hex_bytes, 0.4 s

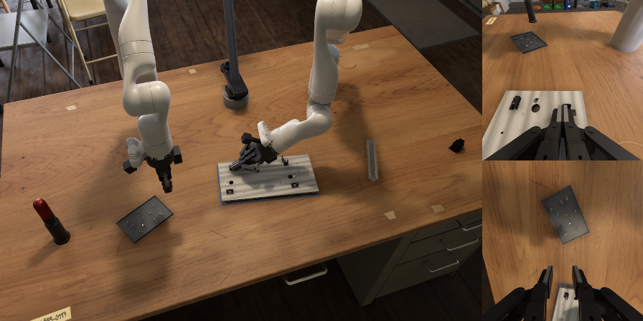R -211 937 693, 0 100 0, -31 0 95, 30. L -12 1060 852, -78 62 -9, -12 -1 99, 0. Camera 1109, 0 77 63, 100 0 0

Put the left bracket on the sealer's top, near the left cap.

800800800800800800A5F7DB7FE822800800800FFF
